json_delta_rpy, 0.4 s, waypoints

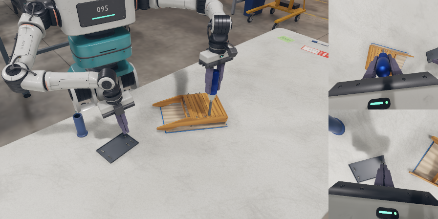R 458 -78 52, 2 15 -99, 9 98 15, 2. L 575 264 207, 1 -1 -100, 4 -100 1, 37. Base. Camera 1227 -339 809, -67 39 -63, 51 86 0

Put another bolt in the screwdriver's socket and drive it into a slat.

{"right": {"position": {"x": -11.7, "y": 27.9, "z": 24.8}, "rotation": {"roll": 8.9, "pitch": 10.2, "yaw": -27.7}, "grip": 0.00}, "left": {"position": {"x": 0.6, "y": 1.0, "z": -3.9}, "rotation": {"roll": 0.1, "pitch": 0.1, "yaw": 0.0}, "grip": 0.21}, "base": {"forward": -0.1, "left": 0.0, "turn_left": 0.0}}
